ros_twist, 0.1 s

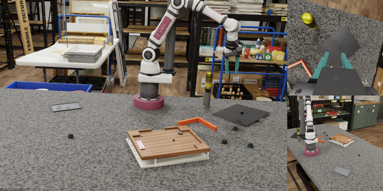R 81 415 228, -20 15 -97, -6 98 17, 36. Camera 1596 27 608, -94 -3 -33, -5 100 4

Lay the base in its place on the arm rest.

twist: {linear: {x: 0.068, y: 0.109, z: -0.075}, angular: {x: 0.00, y: -0.42, z: 0.55}}
gripper: {position: 0.036}
